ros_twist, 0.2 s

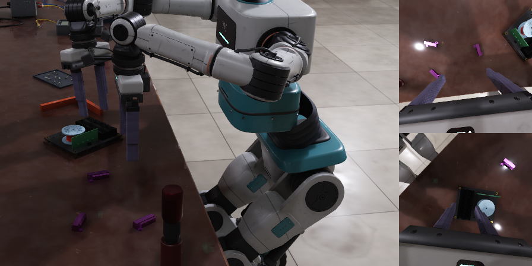R 508 57 80, -10 15 -98, 80 60 1, 58. L 450 360 123, 1 0 -100, 1 -100 0, 128. Base. Camera 589 1675 758, -20 -88 -42, -98 21 4

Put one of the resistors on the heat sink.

right_twist: {linear: {x: -0.004, y: -0.022, z: 0.000}, angular: {x: 0.00, y: 0.00, z: 0.00}}
right_gripper: {position: 0.058}
left_twist: {linear: {x: 0.016, y: -0.019, z: -0.011}, angular: {x: -0.01, y: 0.04, z: 0.02}}
left_gripper: {position: 0.088}
cmd_vel: {linear: {x: 0.000, y: 0.000}, angular: {z: 0.00}}
